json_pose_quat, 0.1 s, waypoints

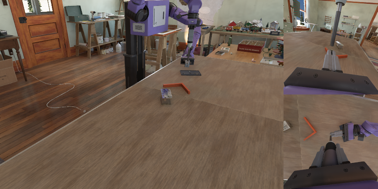R 470 -198 283, 0 0 -100, -36 93 0, 34. L 463 -190 105, 35 -94 -2, -94 -35 0, 2. Base. Camera 920 -1443 524, -50 74 -45, 83 55 0
{"right": {"position": [0.470, -0.198, 0.283], "rotation": [0.002, 0.182, -0.983, 0.000], "gripper": 0.034}, "left": {"position": [0.463, -0.190, 0.105], "rotation": [0.400, 0.586, -0.408, 0.574], "gripper": 0.002}, "base": [0.000, 0.000, 0.000]}

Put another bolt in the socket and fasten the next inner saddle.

{"right": {"position": [0.469, -0.198, 0.273], "rotation": [0.002, 0.183, -0.983, -0.004], "gripper": 0.001}, "left": {"position": [0.462, -0.190, 0.105], "rotation": [0.399, 0.587, -0.409, 0.574], "gripper": 0.005}, "base": [0.000, 0.000, 0.001]}
